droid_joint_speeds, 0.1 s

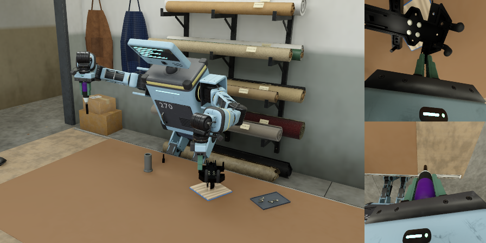R joints 138 70 -78 105 -76 114 -156, 441 -399 311, 2 1 -100, 26 -97 0, 34. L joints 111 52 -71 63 79 -98 -51, 602 480 137, 0 0 -100, 87 49 0, 6. Torso joints 361. Base. Camera 1860 1189 822, -80 -51 -31, -54 84 2

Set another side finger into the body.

[0.00, 0.00, 0.00, 0.00, 0.00, 0.00, 0.00, 1.00, -0.05, 0.02, 0.00, 0.06, 0.00, 0.03, 0.03, 1.00, 0.000, 0.000, 0.000, 0.00]
